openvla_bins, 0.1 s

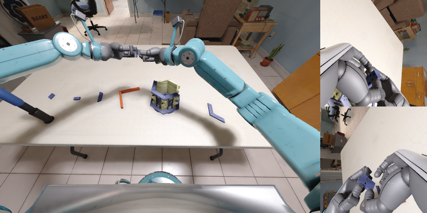R -95 -210 435, -100 -1 0, 0 -23 97, 19, tips 17 23 106, 17 71 107, 6 43 74. L -90 -225 431, 100 1 -1, -1 26 -97, 7, tips 18 -31 107, 18 -63 107, 7 -44 66. Base. Head 0 55. Camera 524, 0 -57 -82

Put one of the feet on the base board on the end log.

125 129 128 128 128 128 51 128 128 128 128 128 128 128 128 128 128 128 128 128 128 128 0 128 128 128 128 128 128 128 128 128 128 128 128 128 128
